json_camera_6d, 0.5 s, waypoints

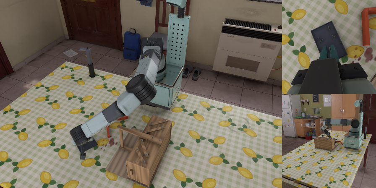R -299 239 1177, -18 28 94, 94 -23 25, 13. Camera 1735, -2 -76 -64
{"arm": {"position": [-0.299, 0.239, 1.177], "rotation": [-0.286, -0.931, 0.227, 0.941, -0.229, 0.248], "gripper": 0.013}}

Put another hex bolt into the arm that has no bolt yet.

{"arm": {"position": [-0.299, 0.253, 1.190], "rotation": [-0.275, -0.934, 0.229, 0.946, -0.221, 0.237], "gripper": 0.013}}
